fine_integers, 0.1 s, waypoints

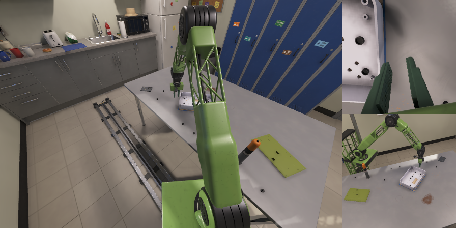R 890 79 69, -1 0 -100, -9 100 0, 25. Base. Head -4 46. Camera 20 189 745, 69 -5 -72, -7 -100 0
89023,7916,6891,1486,-31242,63,2541,0,0,0,-693,8025

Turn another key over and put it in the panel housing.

90295,10837,6583,1994,-31283,69,2538,30,24,-1,-700,8025
